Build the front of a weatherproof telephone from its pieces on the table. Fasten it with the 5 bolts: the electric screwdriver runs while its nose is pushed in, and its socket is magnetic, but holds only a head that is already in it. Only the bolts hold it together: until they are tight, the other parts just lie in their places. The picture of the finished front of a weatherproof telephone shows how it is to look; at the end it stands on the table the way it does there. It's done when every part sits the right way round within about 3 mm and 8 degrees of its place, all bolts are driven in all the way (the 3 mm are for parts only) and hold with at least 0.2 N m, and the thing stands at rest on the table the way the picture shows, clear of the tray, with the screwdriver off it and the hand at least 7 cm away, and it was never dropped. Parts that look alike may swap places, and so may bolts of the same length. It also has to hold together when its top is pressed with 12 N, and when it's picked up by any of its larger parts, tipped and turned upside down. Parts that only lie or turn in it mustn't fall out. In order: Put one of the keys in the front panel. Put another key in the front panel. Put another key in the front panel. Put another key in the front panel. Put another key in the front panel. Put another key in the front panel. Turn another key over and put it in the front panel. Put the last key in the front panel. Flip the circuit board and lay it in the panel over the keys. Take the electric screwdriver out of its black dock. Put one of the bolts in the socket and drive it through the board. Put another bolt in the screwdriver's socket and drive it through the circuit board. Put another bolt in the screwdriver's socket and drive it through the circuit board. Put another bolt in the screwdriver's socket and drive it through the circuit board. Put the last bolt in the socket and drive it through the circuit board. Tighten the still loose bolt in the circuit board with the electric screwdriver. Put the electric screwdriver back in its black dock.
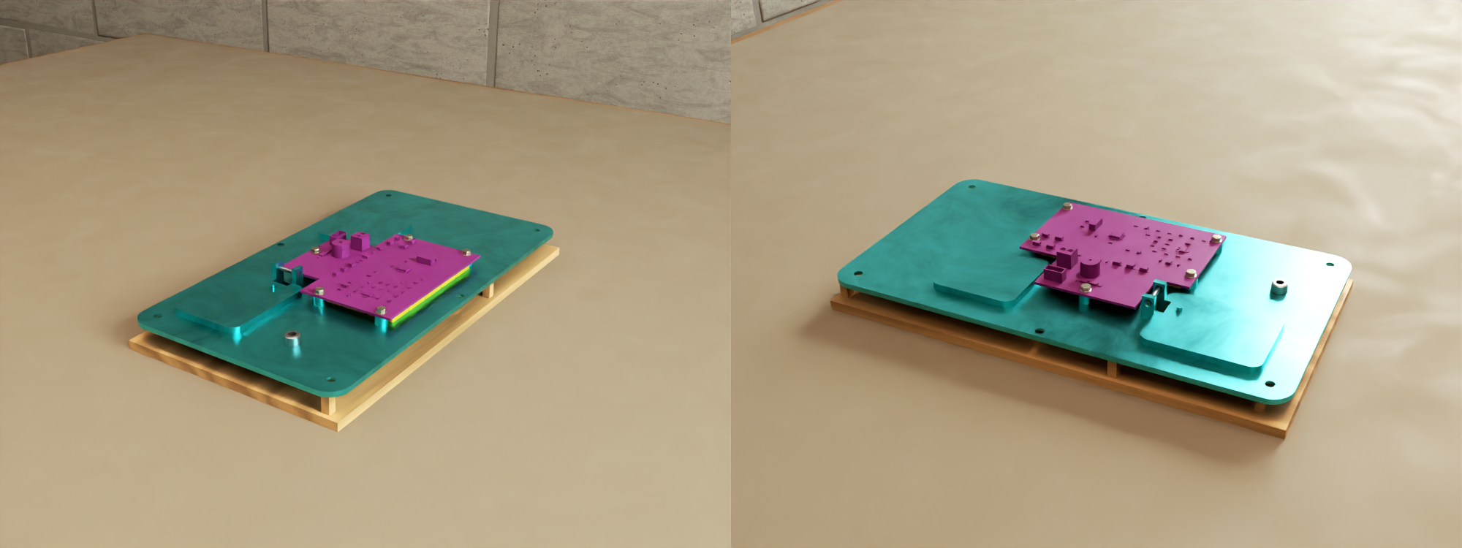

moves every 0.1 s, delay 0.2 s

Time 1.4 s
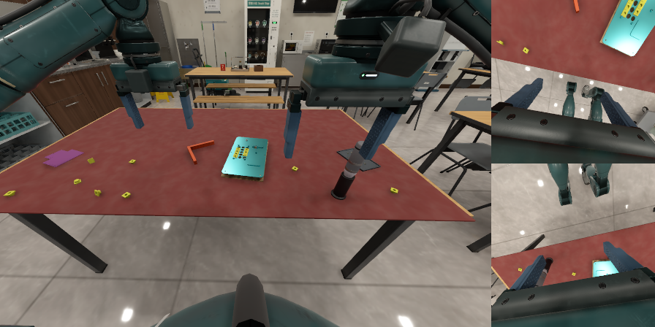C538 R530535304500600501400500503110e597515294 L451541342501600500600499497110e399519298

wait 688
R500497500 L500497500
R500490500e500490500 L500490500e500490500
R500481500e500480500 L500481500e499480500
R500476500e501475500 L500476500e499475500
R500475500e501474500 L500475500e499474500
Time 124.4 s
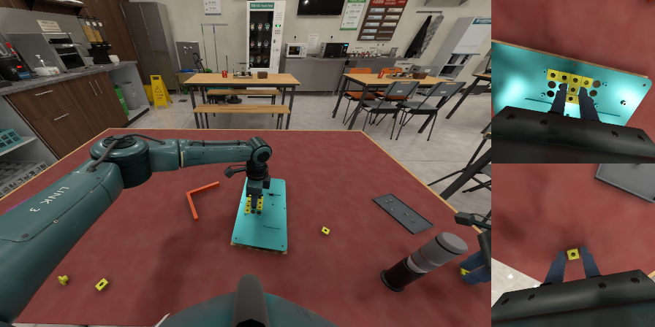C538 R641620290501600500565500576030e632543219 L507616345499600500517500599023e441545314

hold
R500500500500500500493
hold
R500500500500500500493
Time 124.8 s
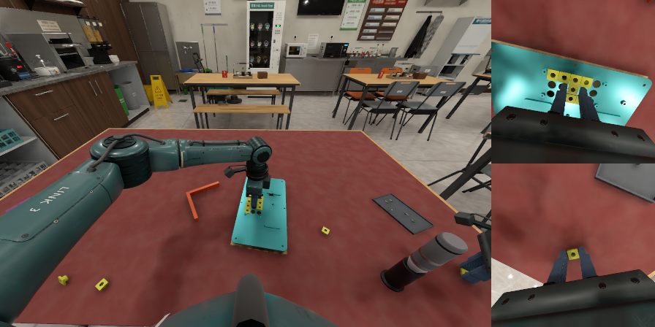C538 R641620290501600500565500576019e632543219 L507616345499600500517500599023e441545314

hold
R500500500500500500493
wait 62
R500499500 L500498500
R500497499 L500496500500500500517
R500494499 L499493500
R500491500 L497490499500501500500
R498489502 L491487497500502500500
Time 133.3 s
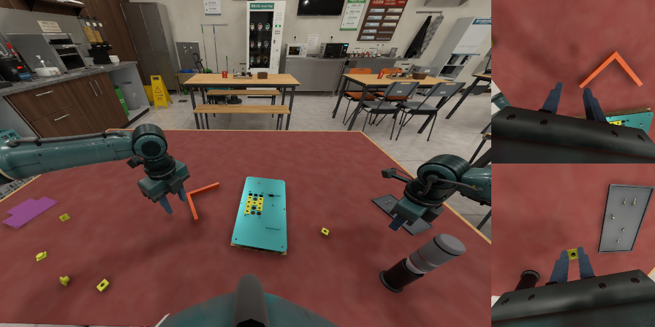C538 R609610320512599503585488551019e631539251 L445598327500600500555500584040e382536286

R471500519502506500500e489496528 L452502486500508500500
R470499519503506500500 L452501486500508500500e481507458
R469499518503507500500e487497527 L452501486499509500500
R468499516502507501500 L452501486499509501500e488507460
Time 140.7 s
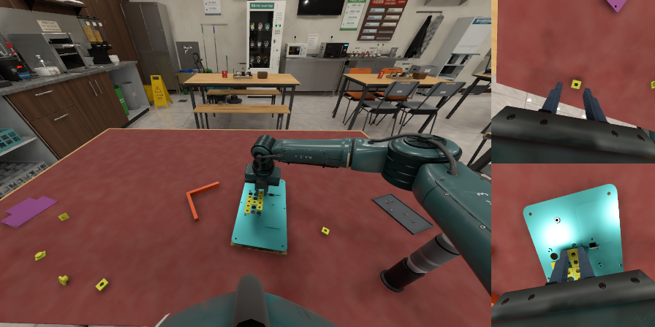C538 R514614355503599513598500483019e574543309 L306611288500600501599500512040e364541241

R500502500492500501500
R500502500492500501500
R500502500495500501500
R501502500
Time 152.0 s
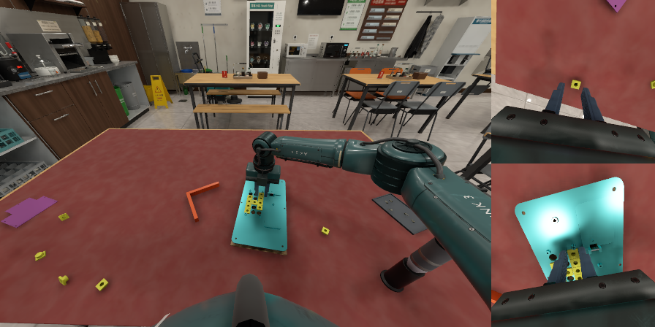C538 R514616355500600499598500483023e571545309 L307612288500600501599500511030e364541241

L504515500499500500500
L503514500
L501511500
L500507499
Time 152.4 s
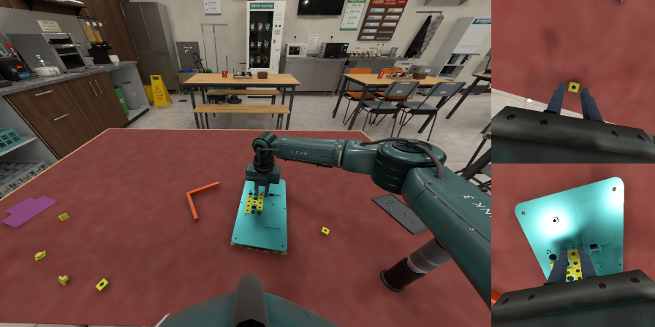C538 R514616355500600499598500483023e571545309 L308618288500600500599500511030e364541241

L500504500
hold
hold
L500500500500501500493
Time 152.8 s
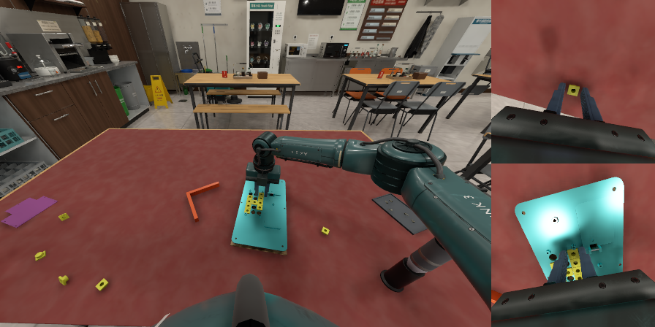C538 R514616355500600499598500483023e571545309 L308620287500600500599500511030e364542242

hold
hold
hold
hold
L500500500500500500493
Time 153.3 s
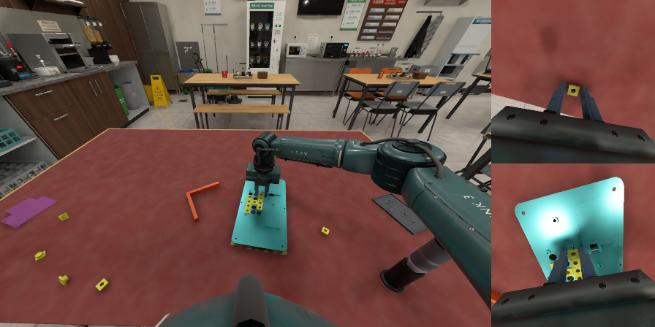C538 R514616355500600499598500483023e571545309 L308620287500600500599500510030e364542242

hold
L500500500500500500493
hold
L500500500500500500493
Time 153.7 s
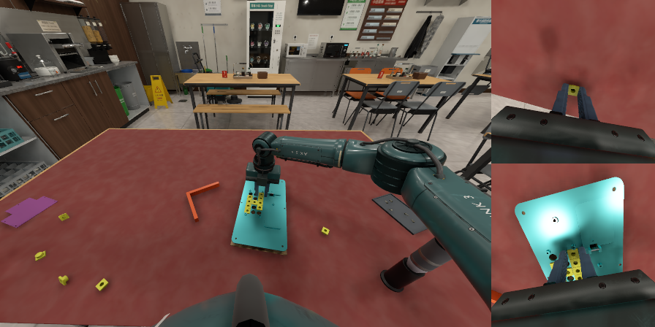C538 R514616355500600499598500483023e571545309 L308620287500600500599500510019e364542242

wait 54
R500499500 L500498500
R500498501 L500496500
R500497501 L502492500
R500496500 L504489502500501499500
R500494499 L509487505500504499500
R500494499 L515487510500508499500
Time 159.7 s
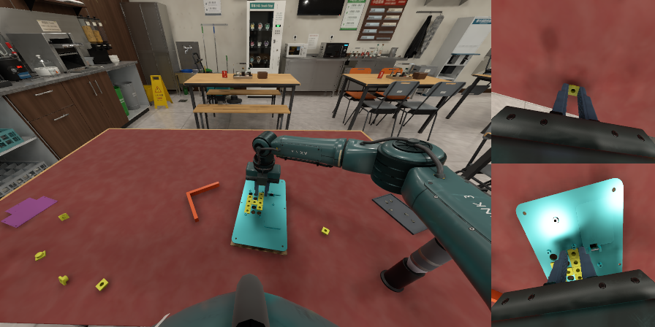C538 R514615355500600499598500483023e571545309 L309618287500600500599500510019e364541241

R500493500 L522489515500512498500
R499492501 L529492519500515497500
R500492500 L535495524500518497500
R500493499 L538497526500520497500
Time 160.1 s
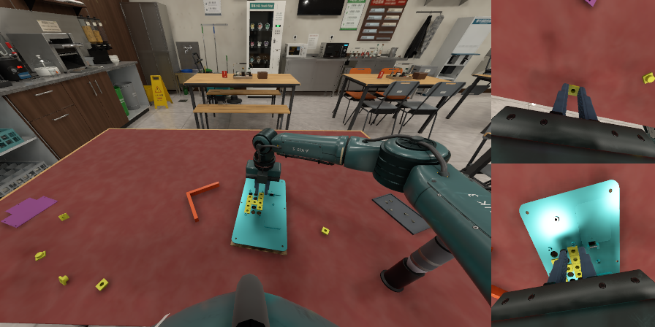C538 R514612355500600500598500483023e572544309 L315613292502600500600498498019e364540238

R502493499 L539498527500521497500
R504493498 L539498526500521497500
R506493496 L540498524500521496500
R508493494 L541498522500521496500
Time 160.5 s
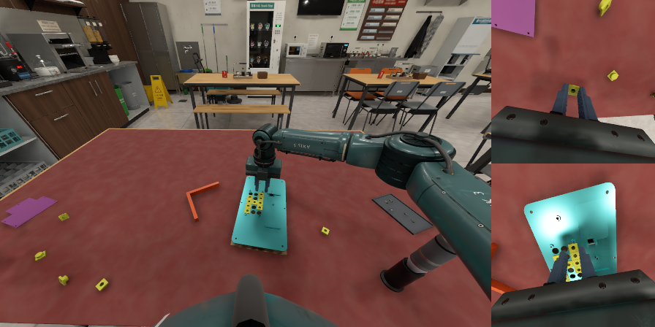C538 R514609355500600500598500483023e573541309 L334611304506600498593493465019e364540240

R510493494 L543499522501521497500
R511494493 L544500521501521497500
R512494493 L544500520500521497500
R512493493 L544500520500521497500
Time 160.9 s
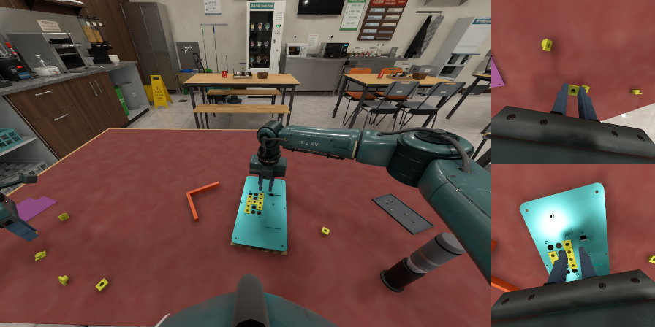C538 R517606352500600500598500482023e577540308 L350610313510599496579490440019e364541244

R512493492 L544499519501521497500
R512493491 L544499518501521497500e504498521
R512494491 L545500517501521497500
R512496491 L546501517501520498500
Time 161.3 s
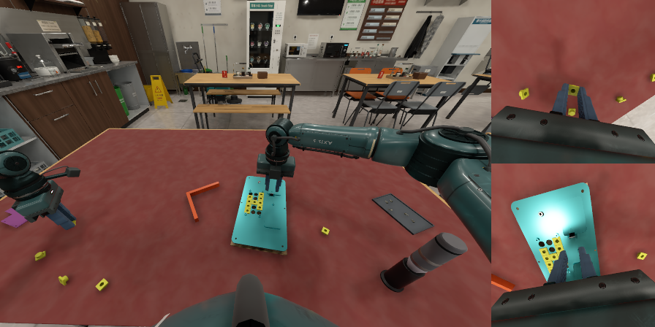C538 R523603349500600500598500483023e583538306 L370610322512599493555488417019e365542251

R512497491 L546501516500520498500
R513496491 L545500515500521497500e510500527
R513496491 L545501514501521497500
R513498491 L547501513501521498500
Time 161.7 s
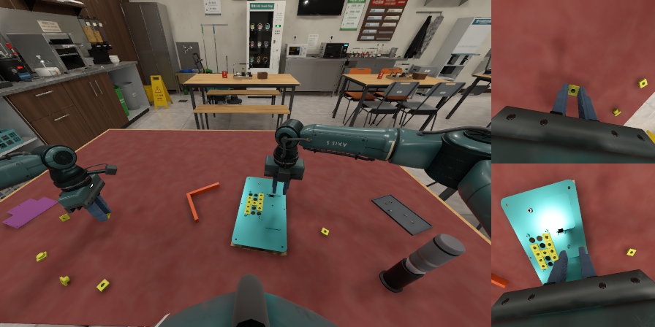C538 R528602345500600500598500483023e590537303 L390612329513599490526487404019e368543262

R513498491 L547500511501521498500e514500528
R513497492 L547498509501521497500
R513497492 L547499508501521497500
R512497491 L548501506501522498500
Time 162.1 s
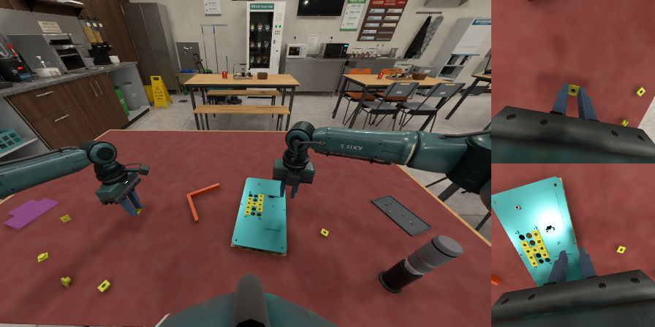C538 R534601341500600500598500483023e596537300 L411613335512598486492487401019e374544275

R512498491 L547500505501522498500e521500527
R513497491 L547498505501522498500
R513497492 L547497505501521498500
R513497492 L548498504501522497500
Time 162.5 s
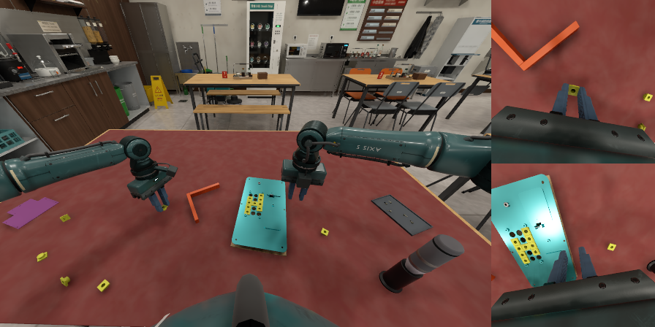C538 R540600336500600500598500483023e603536295 L435612338510598484455490411019e385544290

R513497492 L547498503501522498500e529500525
R513497492501500500500e511499489 L546498502502522498500
R513497492 L546496501502523498500
R513496491 L547496500501523498500
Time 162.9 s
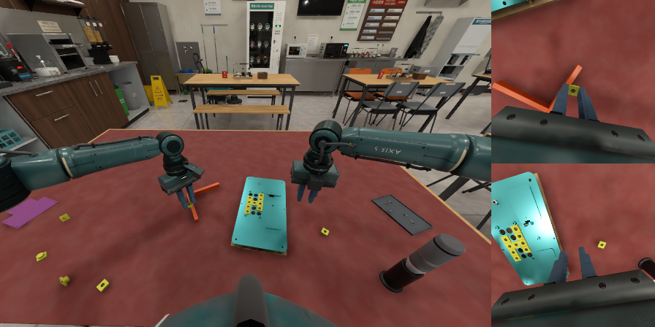C538 R546596333500600500598500483023e608533290 L456609340507598482428493431019e398543301

R513497491 L547499498501523498500
R512497491 L547499497501523498500e538499516
R511497491 L546498496501523498500
R512498491 L546498495501523498500
